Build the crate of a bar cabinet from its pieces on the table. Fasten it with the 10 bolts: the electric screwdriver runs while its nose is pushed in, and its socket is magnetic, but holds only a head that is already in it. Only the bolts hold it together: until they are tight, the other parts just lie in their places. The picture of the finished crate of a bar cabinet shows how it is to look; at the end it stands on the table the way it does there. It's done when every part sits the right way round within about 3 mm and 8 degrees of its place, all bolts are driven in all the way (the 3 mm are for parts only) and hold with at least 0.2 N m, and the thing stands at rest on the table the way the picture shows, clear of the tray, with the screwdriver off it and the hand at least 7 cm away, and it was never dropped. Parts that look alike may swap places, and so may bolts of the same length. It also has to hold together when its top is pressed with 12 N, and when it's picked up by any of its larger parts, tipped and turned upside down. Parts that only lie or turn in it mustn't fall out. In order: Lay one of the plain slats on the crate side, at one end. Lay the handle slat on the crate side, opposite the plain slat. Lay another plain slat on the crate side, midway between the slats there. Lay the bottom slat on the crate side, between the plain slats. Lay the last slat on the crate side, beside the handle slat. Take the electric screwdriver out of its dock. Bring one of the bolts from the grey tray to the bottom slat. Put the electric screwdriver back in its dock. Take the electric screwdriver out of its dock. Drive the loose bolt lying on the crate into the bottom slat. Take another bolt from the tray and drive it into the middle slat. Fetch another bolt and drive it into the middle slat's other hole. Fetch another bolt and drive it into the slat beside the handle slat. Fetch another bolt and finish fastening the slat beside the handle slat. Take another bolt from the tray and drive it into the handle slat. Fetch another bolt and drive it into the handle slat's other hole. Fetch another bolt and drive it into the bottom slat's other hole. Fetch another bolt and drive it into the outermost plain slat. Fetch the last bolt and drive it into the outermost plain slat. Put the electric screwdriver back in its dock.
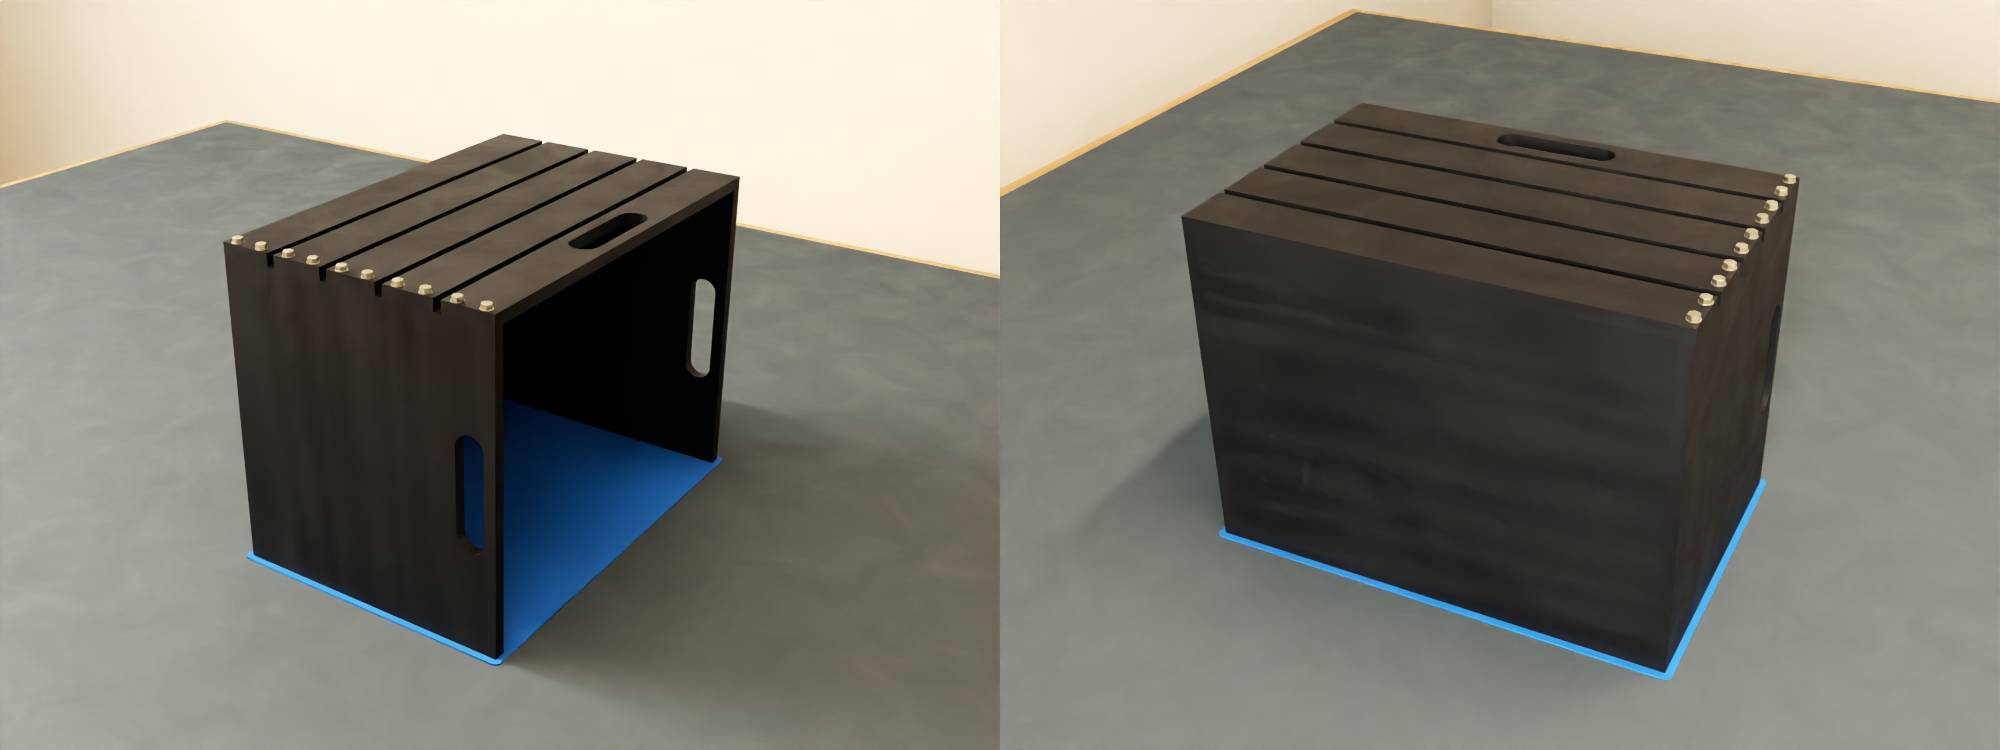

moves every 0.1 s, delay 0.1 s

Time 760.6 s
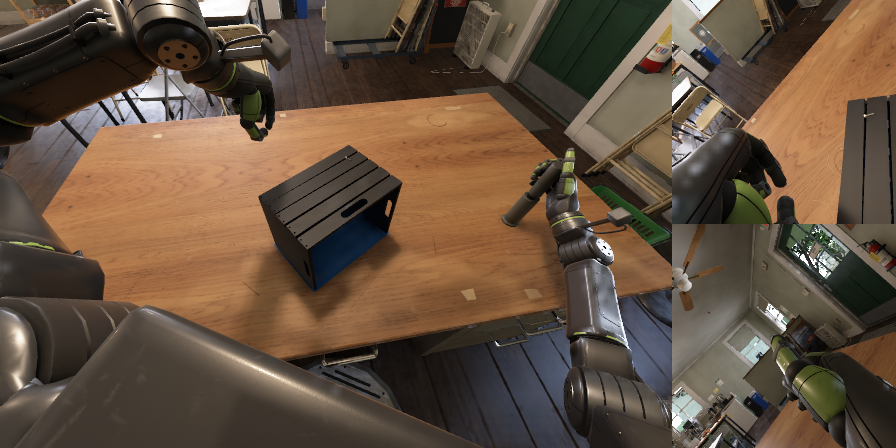C553 R618604370435493575575483564000t565595580i522566594m505566599r488562595l469564588e596610252 L468570356502600501482501402002t518465606i518440608m506456574r490460566l479461559e391542309

R501499497i500496496m500496496r500496496
Rl500498498
Ri500497497m500497497r500498498
R502499498499500502500m500497497r500498498
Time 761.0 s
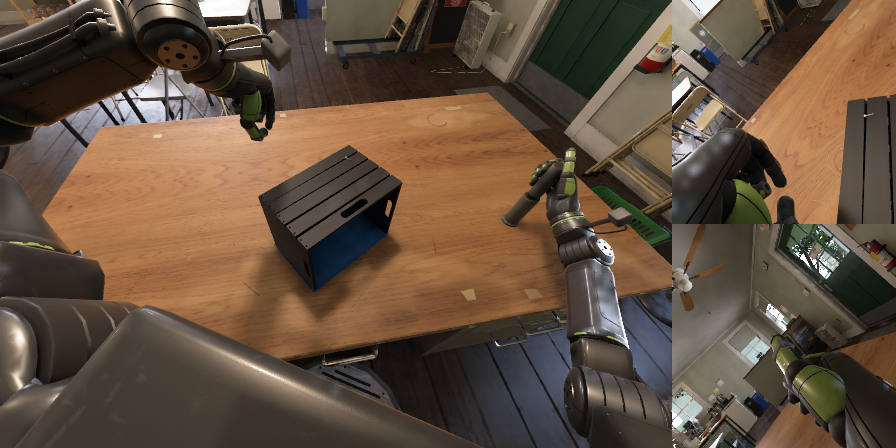C554 R618604370435493575575483564000t565595579i522562592m505562594r488558590l469562587e596610251 L468570356502600501482501402002t518465606i518440608m506456574r490460566l479461559e391542309

R503498499499500503500m500497497r500498498
R504497501498501505500i500497497m500498497r500498498
R504497502498501506500m500498497r500498497
R505496502498500506500m500498497
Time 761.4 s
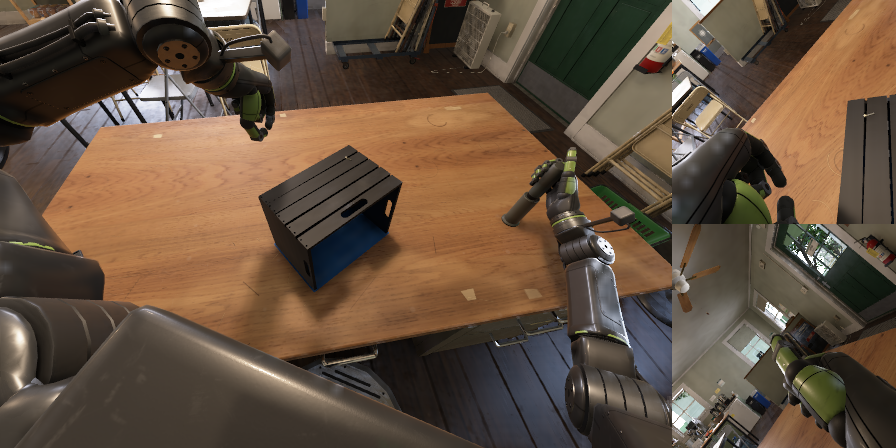C553 R618604371435491575576487564000t565595579i522560591m505558590r488555588l469562587e597609252 L468570356502600501482501402002t518465606i518440608m506456574r490460566l479461559e391542309

R504496502498500506500i500498497m500498497r500498497l501499499
R503496502499500505500i500498497m500498497
R502496501500500503500i500498497m500498497r500498497l500499499
R501497501i500498497m500498497l500498499
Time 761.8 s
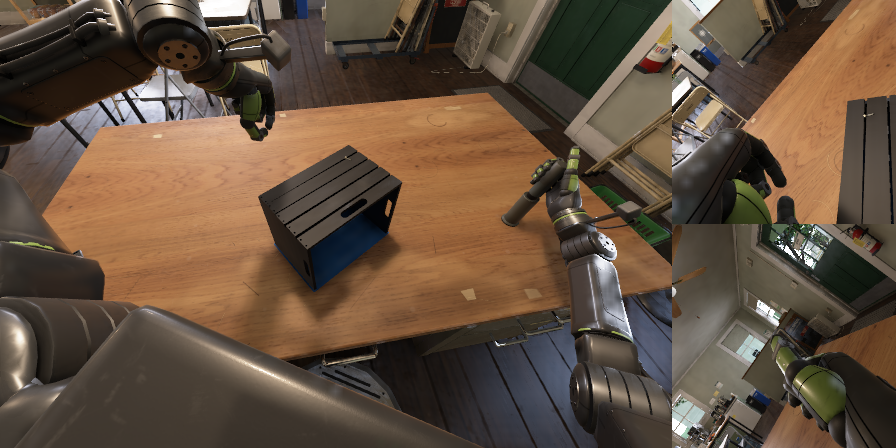C553 R620603372436487575576495564000t565595579i522558589m505556588r488553586l470561586e598608253 L468570356502600501482501402002t518465606i518440608m506456574r490460566l479461559e391542309

R500497502500500501500i500498497m500498497r500498497
R501497501501500501500i500498497m500498497
R501497501i500498497m500498497r500499497l500499499
R501498502501500501500i500498497m500498497r500499497l500499499
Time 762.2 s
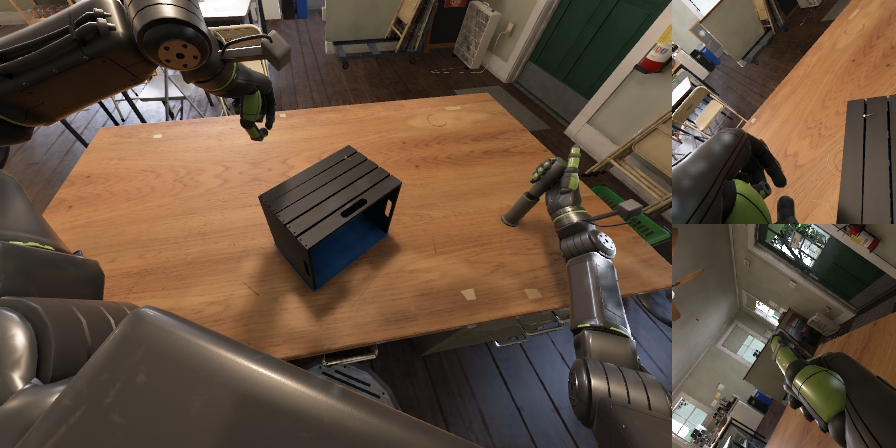C553 R620602373436485575577497564000t565595579i522556588m505553586r488551584l469559585e597608255 L468570356502600501482501402002t518465606i518440608m506456574r490460566l479461559e391542309

R501498502m500498497r500499497l500499499
R501498502i501498497m500498497r500499497l500499499
R500498502500500501500m500498497r500499497
R500498502i500498497m500499497r500499497l500499499
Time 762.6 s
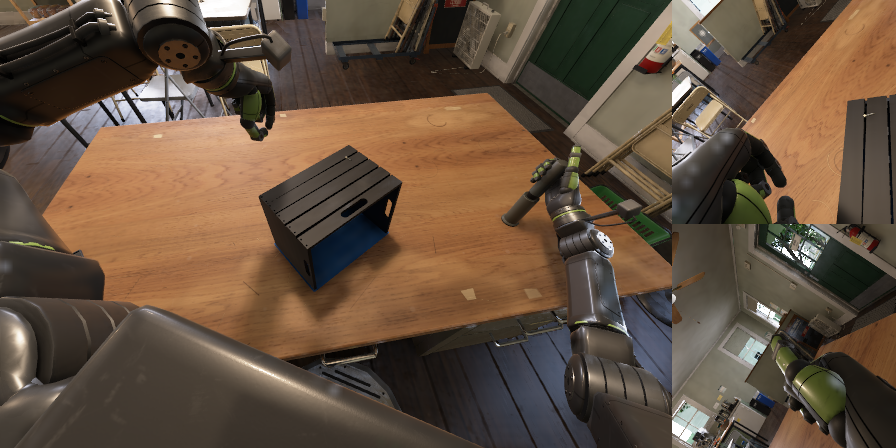C553 R621602374437484576577497564000t566595579i522554587m505551585r488549582l469558584e597607256 L468570356502600501482501402002t518465606i518440608m506456574r490460566l479461559e392542310

R500498502501499501500i500498497m500499497r500499497
R501498503m500499497r500499497
R501497503501499501500i500498497m500499497r500499497l501499499
R501497502501499502500m500499497r500499497
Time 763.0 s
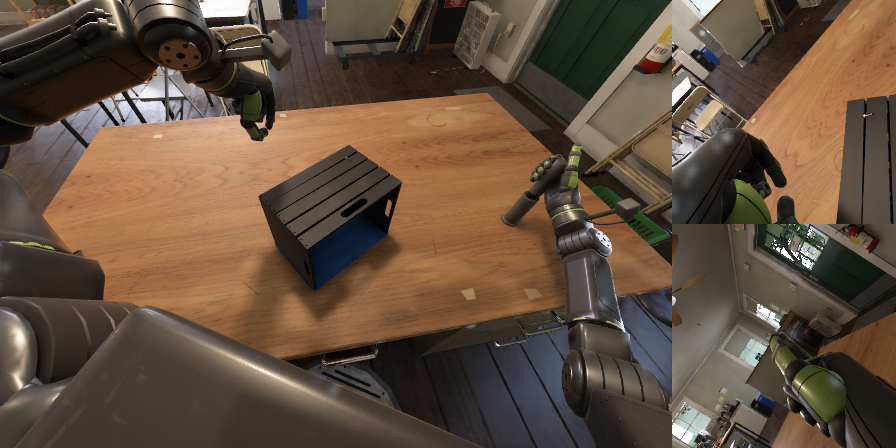C553 R621601375437482576577497564000t567594579i522552586m505548583r488546580l469557583e596607258 L468570356502600501482501402002t518465606i518440608m506456574r490460566l479461559e392542310

R501497502i500498497m500499496r500499497l500499499
R500497502r500499497l500499499
Ri500498497m500499496l500499499
R499497501502499501500r500499497l500499499
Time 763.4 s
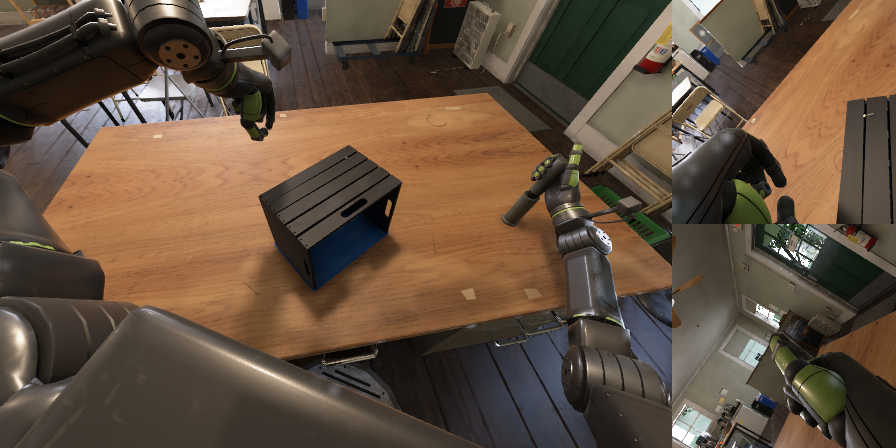C553 R622601376437481576577499564000t567594579i522551585m505547582r488544578l470556582e596606259 L468570356502600501482501402002t518465606i518440608m506456574r490460566l479461559e392542310

Ri500498497m500499496l500499499
Rr500499497l500499499
R499498500501499500500i500499496m500499496l500499499
Ri500499496r500499497l500499499
